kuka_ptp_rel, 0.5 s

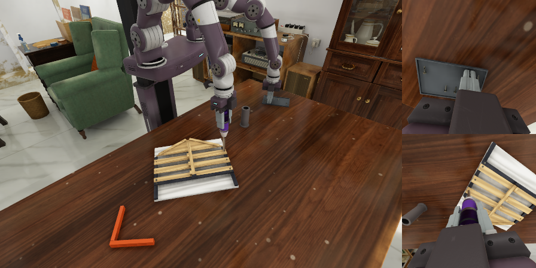R joints 9 31 28 95 1 25 -2, 449 -248 937, 3 1 -100, -15 -99 -1, 35. L joints 11 60 33 67 3 21 -92, 479 264 775, 1 -2 -100, -98 -20 -1, 1. Torso joints 776. Base. Camera 753 -846 1423, -44 64 -63, 84 53 -5

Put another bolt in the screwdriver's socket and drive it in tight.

R: PTP_REL {A1 -0.11, A2 -0.39, A3 -0.23, A4 0.09, A5 -0.05, A6 0.52, A7 0.16}
R: GRIP(0.0)
L: GRIP(0.0)
